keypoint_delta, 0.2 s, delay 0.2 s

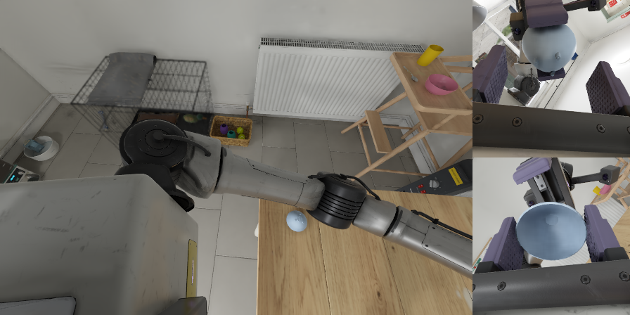R 362 383 -238, 60 -38 70, 67 72 -18, 66. L 387 368 -202, -52 28 -81, 36 -79 -50, 88. Base. Camera 625, 0 87 50, 100 0 0

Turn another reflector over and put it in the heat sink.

R488499459497543526489513511 L506497511 B500500500
